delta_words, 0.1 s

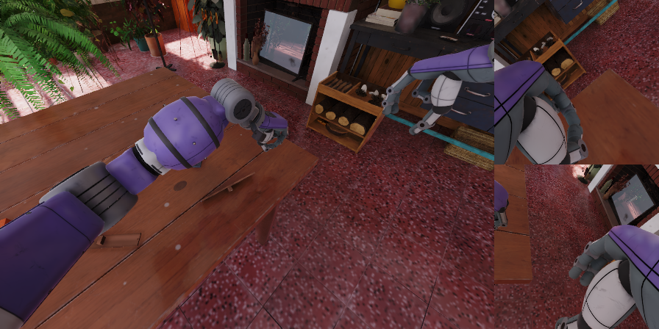R 296 225 305, 0 100 0, -22 0 98, 48, tips 15 15 124, 24 78 125, 6 78 125, -10 40 66. L 74 401 400, 5 100 4, -80 7 -59, 0, tips 18 -41 105, 19 -54 107, 7 -45 63, -10 -43 56. Base. Head -1 50. Camera 478, 0 77 64, 100 0 0

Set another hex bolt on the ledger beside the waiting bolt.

R right 0 close 1t500500500i500500500r500500500 L right 0t500497498i501504498m500501501r500500500 B498503503 E499500
